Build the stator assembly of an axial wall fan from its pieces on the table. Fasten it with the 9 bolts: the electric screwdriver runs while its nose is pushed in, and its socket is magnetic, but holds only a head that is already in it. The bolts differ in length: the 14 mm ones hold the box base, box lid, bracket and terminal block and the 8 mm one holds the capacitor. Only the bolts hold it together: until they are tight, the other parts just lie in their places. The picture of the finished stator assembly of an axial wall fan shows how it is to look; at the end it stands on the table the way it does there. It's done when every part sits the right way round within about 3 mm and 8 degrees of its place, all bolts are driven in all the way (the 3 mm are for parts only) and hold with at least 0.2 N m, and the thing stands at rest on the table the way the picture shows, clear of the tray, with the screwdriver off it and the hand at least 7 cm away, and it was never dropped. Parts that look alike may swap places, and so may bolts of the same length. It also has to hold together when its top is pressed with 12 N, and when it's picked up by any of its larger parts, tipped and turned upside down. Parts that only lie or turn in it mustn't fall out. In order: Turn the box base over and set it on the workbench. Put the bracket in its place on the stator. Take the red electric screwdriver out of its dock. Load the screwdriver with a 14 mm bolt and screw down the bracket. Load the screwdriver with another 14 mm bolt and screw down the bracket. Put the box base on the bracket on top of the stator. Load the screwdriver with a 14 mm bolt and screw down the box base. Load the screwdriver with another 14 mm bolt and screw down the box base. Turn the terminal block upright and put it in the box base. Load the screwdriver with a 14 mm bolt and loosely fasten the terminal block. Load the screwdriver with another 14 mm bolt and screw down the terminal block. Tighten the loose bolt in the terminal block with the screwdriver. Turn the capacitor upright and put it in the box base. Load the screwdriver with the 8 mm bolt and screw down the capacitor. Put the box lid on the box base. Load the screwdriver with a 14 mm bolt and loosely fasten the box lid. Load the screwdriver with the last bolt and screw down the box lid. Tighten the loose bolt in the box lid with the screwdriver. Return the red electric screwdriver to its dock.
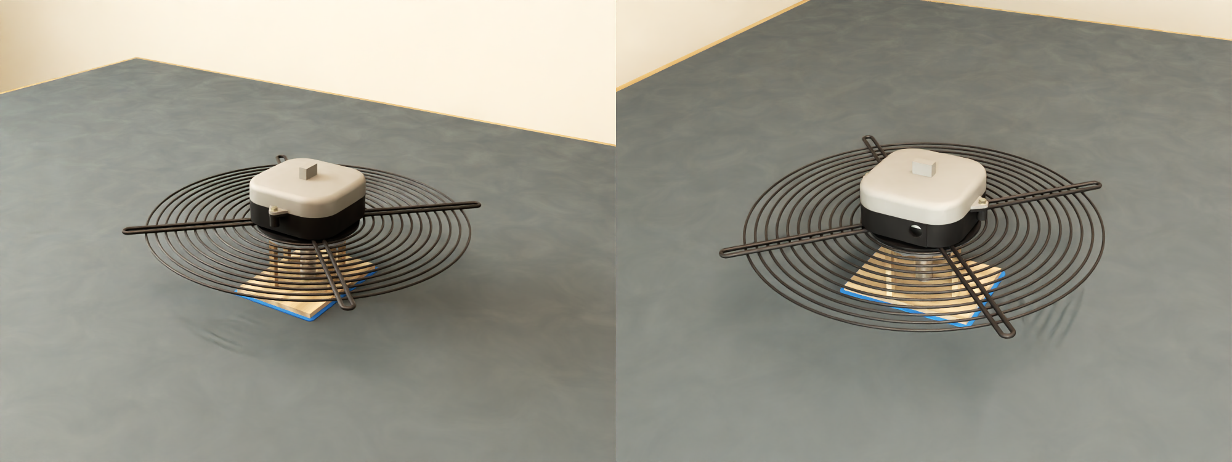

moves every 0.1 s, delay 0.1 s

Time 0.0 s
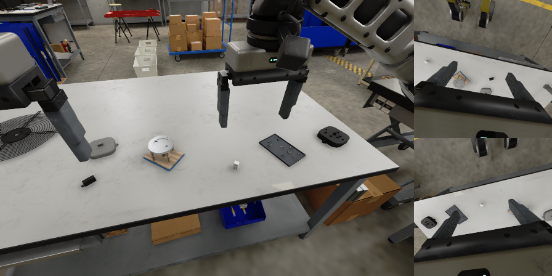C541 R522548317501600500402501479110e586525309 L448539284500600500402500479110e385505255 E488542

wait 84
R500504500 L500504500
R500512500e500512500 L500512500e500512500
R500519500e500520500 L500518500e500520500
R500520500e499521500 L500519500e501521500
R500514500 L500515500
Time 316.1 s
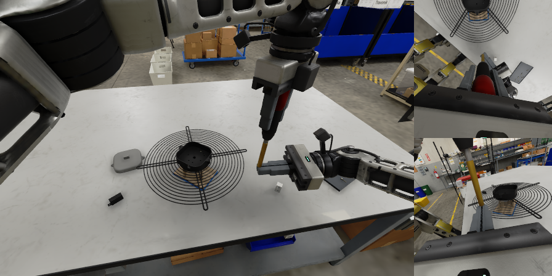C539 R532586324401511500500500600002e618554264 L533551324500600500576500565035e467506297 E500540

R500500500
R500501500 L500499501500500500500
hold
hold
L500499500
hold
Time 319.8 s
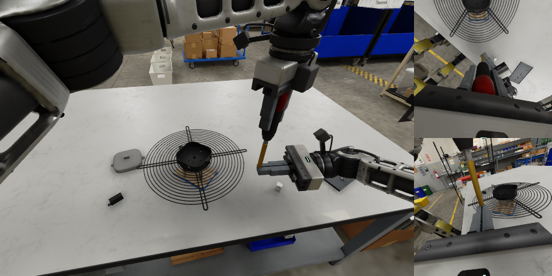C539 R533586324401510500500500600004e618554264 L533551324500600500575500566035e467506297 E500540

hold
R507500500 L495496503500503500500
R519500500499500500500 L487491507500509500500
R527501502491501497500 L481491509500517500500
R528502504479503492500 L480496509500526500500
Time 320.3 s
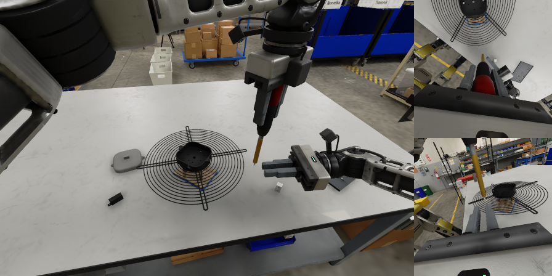C539 R538587324401511500500502600014e618554263 L529549326500600501581499559035e464505298 E500540

R525503507469506488500 L482499509499531500500
R522504510463509486500 L483500508500533500500
R520506512461511485500 L482499509500533500500
R520507512461513485500 L481498509500533500500
R521507511461516485500e500482507 L481498510500533500500
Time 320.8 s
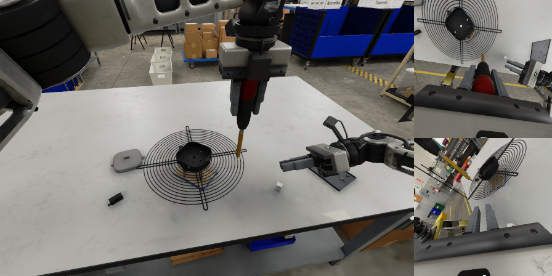C539 R551589329406535500521558579014e621546263 L519549331501600500600499504035e456506300 E500540

R522506511462519485500 L481498510501533501500
R522505512463521485500 L482498510501533500500
R522506511464523485503 L483498508500533500500
R522506511466525484500 L482499509500532500500
R521505510468526484500 L481501510500530500500
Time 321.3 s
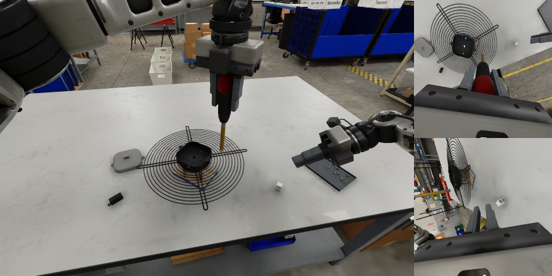C539 R563592335420560500560579511017e620537267 L509548336501600501584500446035e448508301 E500540

R521505510469528485495 L477507512500523500500
R522506511471530485500 L473515514500514500500
R522506511473532485500e494484510 L475517513500507500500
R522506511474534485500 L481514509
R523506511477535484500 L489508505
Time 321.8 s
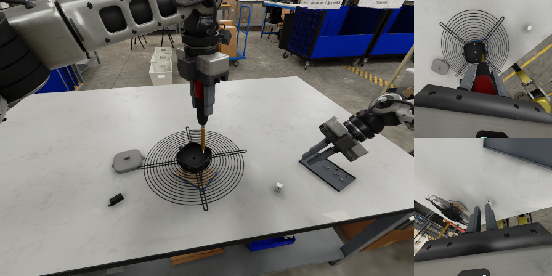C539 R575597340441581500563547438012e618532271 L497556343501600500564500423035e439514302 E500540

R524505511479536484500 L495504502500500501500
R525503512481538485500
R525504511483539485500
R525504511485539485500
R524504511488540484503e490497510
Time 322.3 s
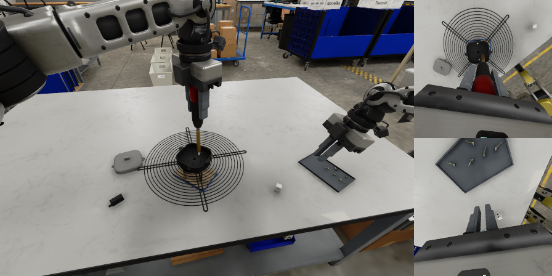C539 R588599347467595500511504401012e613525277 L495558344500600500564500423035e436514303 E500540

R524504511490541484500
R524503511493541485496e491501510
R521505510496537486500
R518513507497531488500
R513521505498521492500
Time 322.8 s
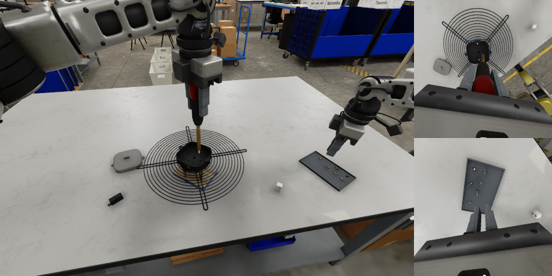C539 R600601352495600500442497418011e608523283 L495556344500600501564500423035e437514303 E500540

R507527502500511496500
R503527499
R502521500500501500500
R501512501
hold
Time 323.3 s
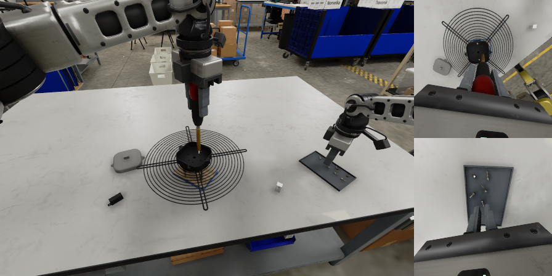C539 R604613353501600499430500428011e604529287 L495556344500600500564500423035e437514303 E500540

hold
R499500499
hold
R500500500
hold
hold
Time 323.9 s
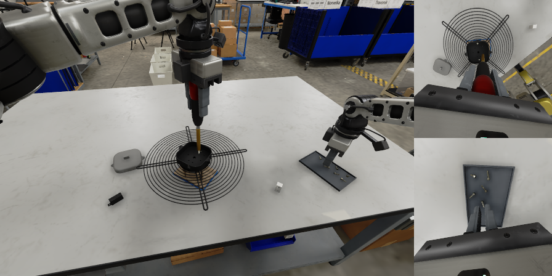C539 R604613353501600499430500428011e604530287 L495556344500600500564500423035e437514303 E500540

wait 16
L501503500
L501509500
L502514500
L502514501
L502511501
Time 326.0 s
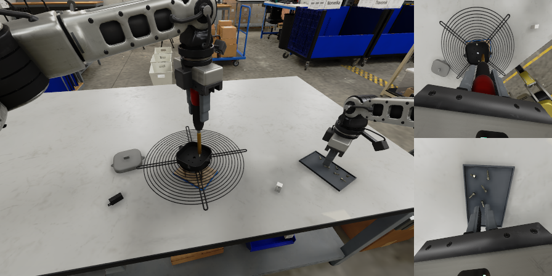C539 R603613353501600499430500428011e604530287 L495561344500600500564500423035e437515303 E500540

L501505500
hold
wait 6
L500500499
L500501498
hold
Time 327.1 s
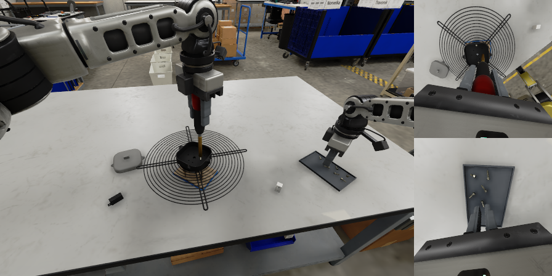C539 R603613353501600499430500428011e604530287 L496563344500600500564500423035e437517303 E500540

L500501499
L500502500
L500502500
hold
L500500499
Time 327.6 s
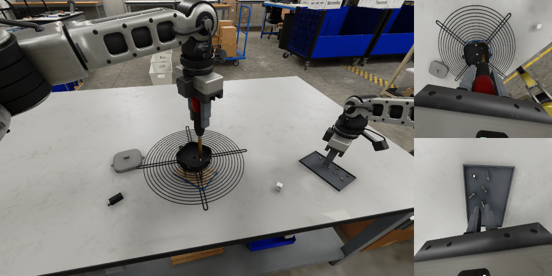C539 R603613353501600499430500428011e604530287 L496564344500600500564500423035e436518303 E500540

hold
hold
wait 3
L500500500
L500502500
L500503500
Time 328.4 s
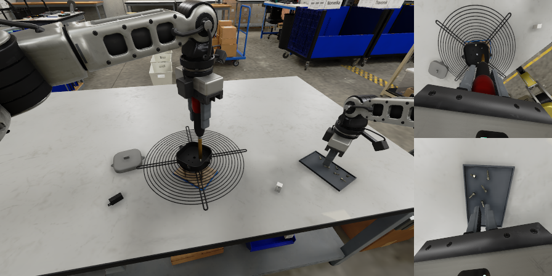C539 R603613353501600499430500428011e604530287 L496565343500600501564500423035e436518303 E500540

L500503500
L500503500
L500503500
hold
L500504500
hold
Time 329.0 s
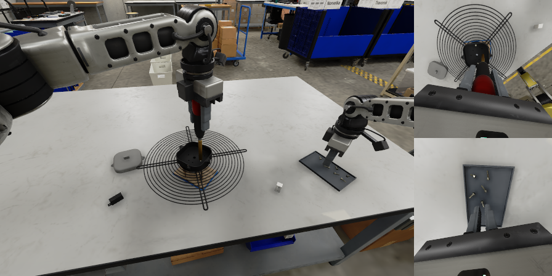C539 R603613353501600499430500428011e604530287 L496566344500600500564500423035e436519304 E500540

hold
hold
L500504500
hold
hold
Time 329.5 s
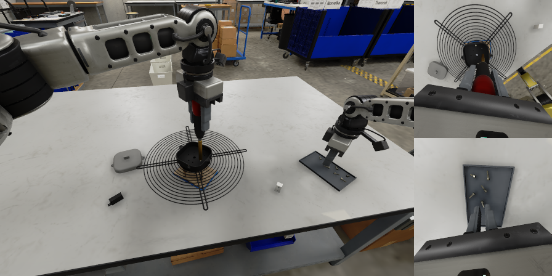C539 R603613353501600499430500428011e604530287 L496566344500600501564500423035e436519304 E500540

hold
L500504499
hold
hold
L500503500
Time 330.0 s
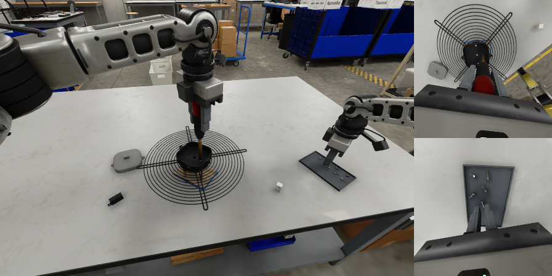C539 R603613353501600499430500428011e604530287 L496567344500600501564501423035e436519304 E500540

hold
L500504500
hold
hold
hold
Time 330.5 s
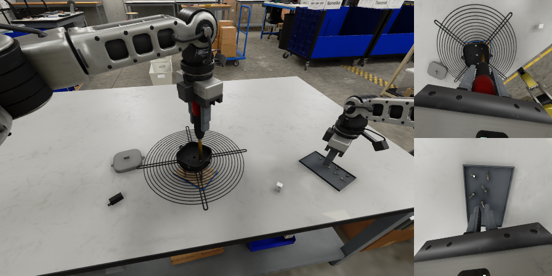C539 R603613353501600499430500428011e604530287 L496567344500600501564500423035e436519304 E500540

hold
hold
hold
hold
hold
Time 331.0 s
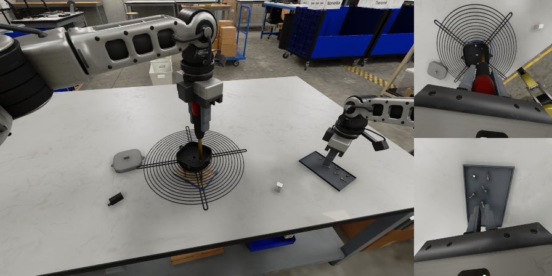C539 R603613353501600499430500428011e604530287 L496567344500600501564500423035e436519304 E500540

hold
hold
Le499508501
hold
hold
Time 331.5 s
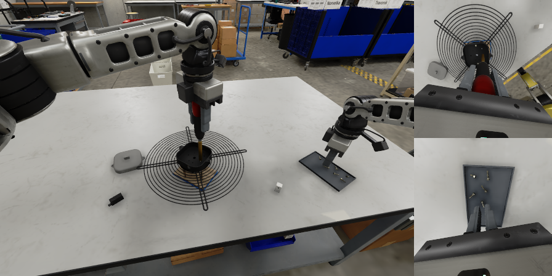C539 R604614353501600499430500428011e604530287 L496568344500600501564501423035e436521304 E500540

L500504500
hold
hold
L500504499
hold
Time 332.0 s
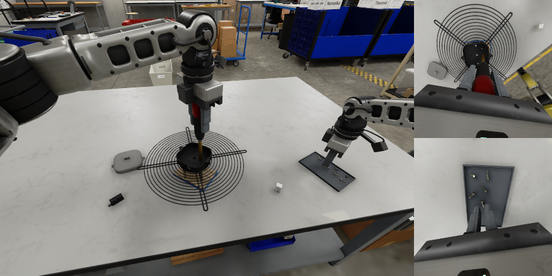C539 R603614353501600499430500428011e603530287 L496568344500600501564500423035e436522304 E500540

hold
hold
L500504500
hold
hold
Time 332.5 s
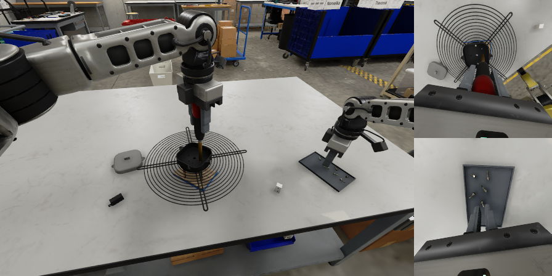C539 R603614353501600499430500428011e603530287 L496568344500600501564500423035e436522304 E500540

hold
hold
L500504499
hold
L500504500
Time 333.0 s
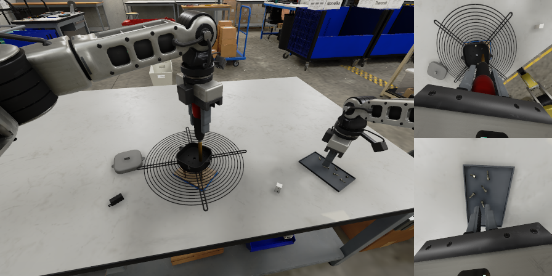C539 R603614353501600499430500428011e603530287 L496568344500600501564501423035e436522304 E500540

L500504500
hold
hold
hold
L500505500
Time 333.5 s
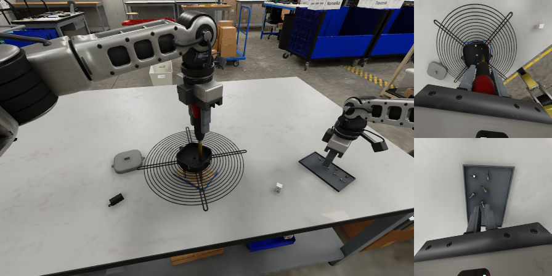C539 R603614353501600499430500428011e603530287 L496568344500600501564500423035e436522304 E500540

hold
L500504499
hold
hold
L500504500
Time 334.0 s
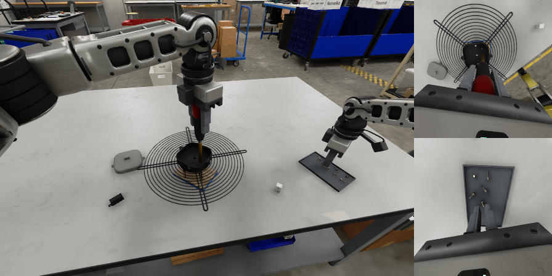C539 R603614353501600499430500428011e603530287 L496568344500600501564501423035e436522304 E500540

hold
hold
hold
L500505499
hold
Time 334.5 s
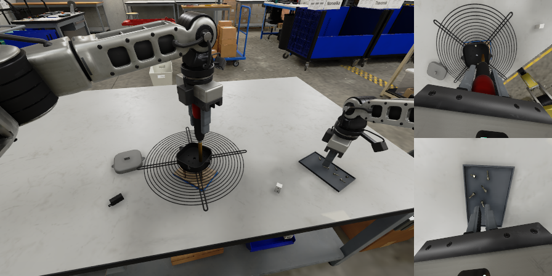C539 R603614353501600499430500428011e603530287 L496568344500600501564500423035e436522304 E500540

hold
L500505500
hold
hold
hold
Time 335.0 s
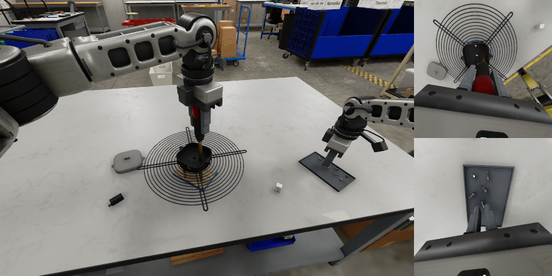C539 R603614353501600499430500428011e603530287 L496569344500600501564500423035e436522304 E500540

hold
hold
hold
hold
hold
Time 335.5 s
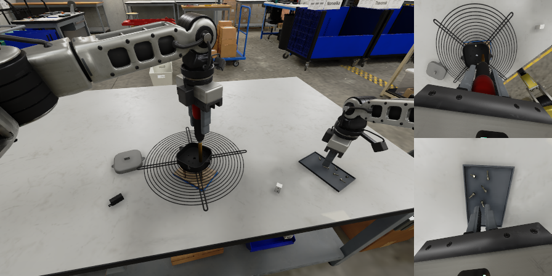C539 R603614353501600499430500428011e603530287 L496569344500600501564500423035e436522304 E500540

hold
L500505499
hold
L500505500
hold
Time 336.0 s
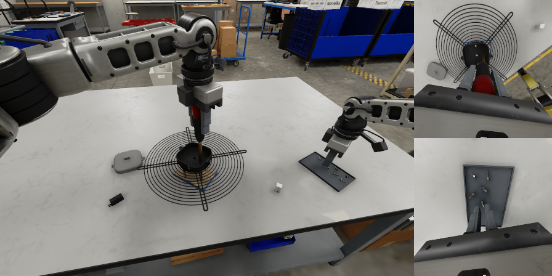C539 R603614353501600499430500428011e603530287 L496569344500600501564501423035e436522304 E500540

hold
hold
Le499507501
hold
hold
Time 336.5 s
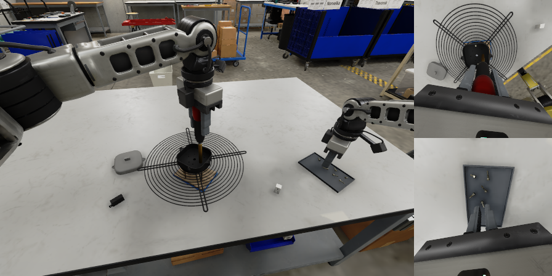C539 R604616353501600499430500428011e603532288 L496571344500600501564501423035e436525304 E500540

hold
hold
hold
hold
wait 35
R500502501 L500504500499498500500
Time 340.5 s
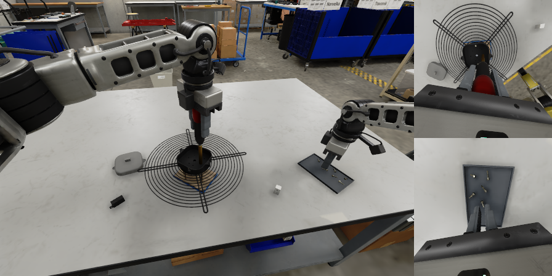C539 R603617353501600499430500428011e603532288 L496572344500600501564500423035e436526304 E500540

R499506501 L500502500499494500500
R497509501 L500501500500492500500
R498510501 L501500499500495500500
R499509501 L500496500
L500491500
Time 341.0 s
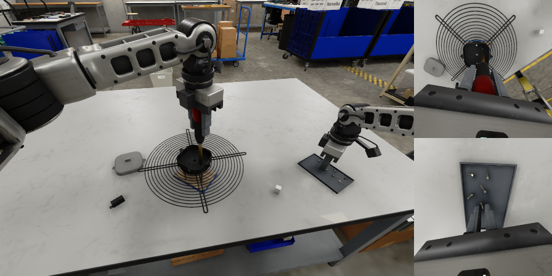C539 R603620353501600499430500428011e602534289 L496571344500600501570500428035e436526304 E500540

L500487500
L500490500
hold
hold
R500501500500500500489
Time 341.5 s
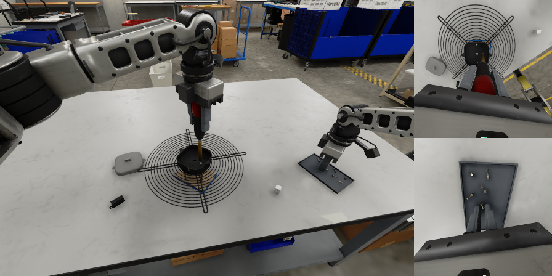C539 R603621354501600499430500428011e601534289 L496567344501600500570500428035e436524304 E500540

L501499500
hold
R500501499
L500499500
hold
R499502500
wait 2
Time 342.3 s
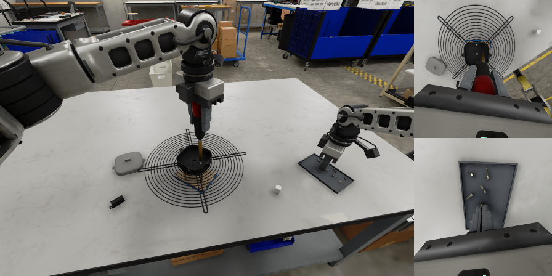C539 R603621354501600500430500428002e601534289 L496567344500600501570500428035e436524304 E500540

hold
L500499500
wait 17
R500497500 L500496500
R500487500 L500488500
R498477499501497501500 L501478499
R493473496501489504500 L506471496
R488476493501479508500 L515474491500501500500
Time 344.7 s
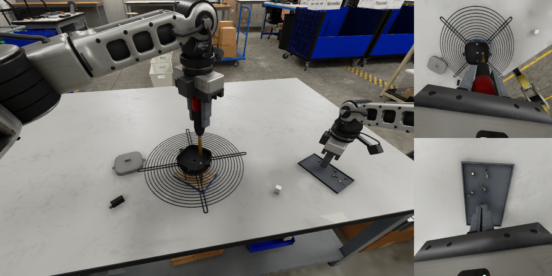C539 R602616353500600500432500427002e603531287 L496562343500600500570500428035e437521304 E500540

R482486492503467513500 L527485484500502500500
R478494490505459516500 L536495479500502500500
R477496488508457516500 L539499478500503500500
R476495487511458516500 L539499479500503500500
R475495487514458516500 L540498480500503500500
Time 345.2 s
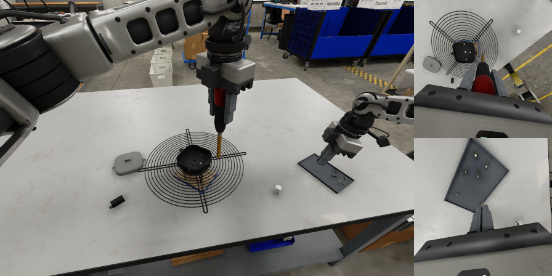C539 R592608348477597500487497401002e610530280 L511555335500600500567500426035e447517304 E500540

R475495488516459516500 L540498481
R476495489519460516500 L537498483500502499500
R476494489521461516500 L530498486500502499500
R475494489524463516500 L521499490500502500500
R475494488526464516500 L513499494
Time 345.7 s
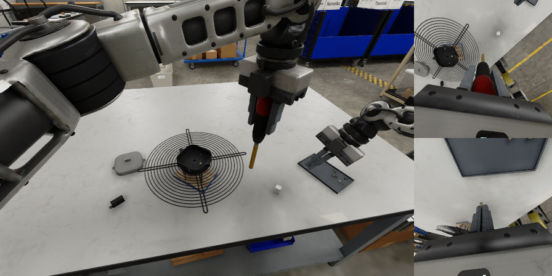C539 R579606342448585501554534423002e616536274 L530555325501600500564500423035e464515301 E500540

R476494488528466516500e505509491 L506499497
R477493488530467516500
R477493489532469516500
R478493489534472516500
R478494489536474516500
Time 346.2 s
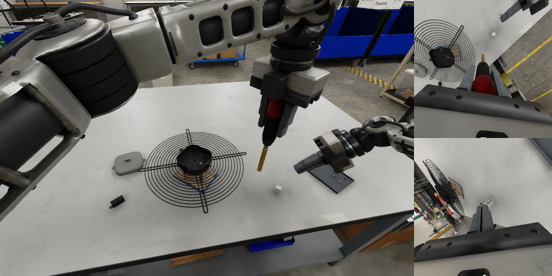C539 R566602336424565501565576495002e618542268 L534555324500600500563500423035e467515300 E500540

R478494489537476516500
R478493488539478515500
R478493488540480515500
R479493488541483516500
R479492488542485516500
